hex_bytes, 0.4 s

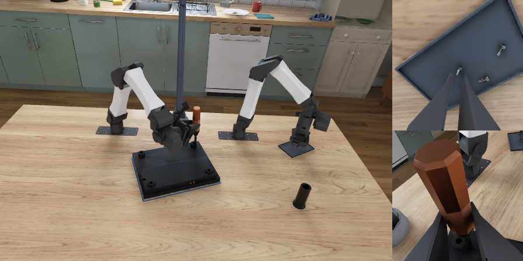R 32 677 989, 69 36 63, 68 -1 -74, 31. L 516 822 1062, 0 100 0, 95 0 -31, 13. Camera 850, 3 58 81, 100 -5 0

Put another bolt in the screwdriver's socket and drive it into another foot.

7EE80B8138037ED813B6F800800800800800800D20
